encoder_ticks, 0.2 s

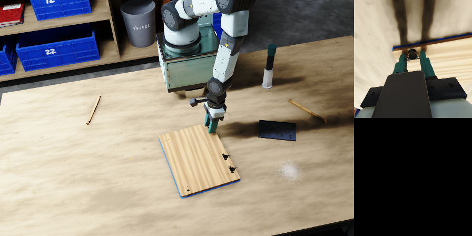R joints -27 53 -14 132 -24 -3 -54, 320 13 33, 2 -17 -99, 99 12 0, 33. Camera 1352 -247 1173, -70 9 -71, 18 98 -6
1741,2647,1894,3554,1772,2017,1434,33

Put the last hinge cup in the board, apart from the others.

1738,2650,1893,3554,1774,2015,1435,0
